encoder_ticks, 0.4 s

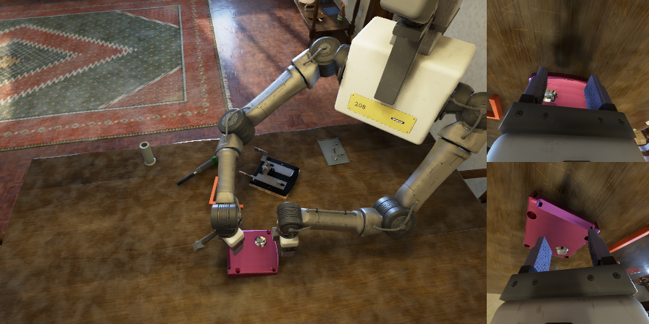R joints 60 27 -67 67 -114 89 47, 618 -208 108, -5 2 -100, -20 -98 0, 64. L joints 40 -5 -52 73 29 -103 3, 497 -67 63, -2 2 -100, 76 65 0, 64. Torso joints 615. Base. Camera 969 117 1095, -51 -38 -77, -59 81 -1
2734,2352,1284,2811,746,3063,2584,64,2498,1994,1454,2877,2374,878,2084,64,615,0,0,2048

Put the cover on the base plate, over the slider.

2717,2341,1321,2760,693,3042,2784,64,2497,1993,1451,2870,2368,887,2086,64,615,0,0,2048
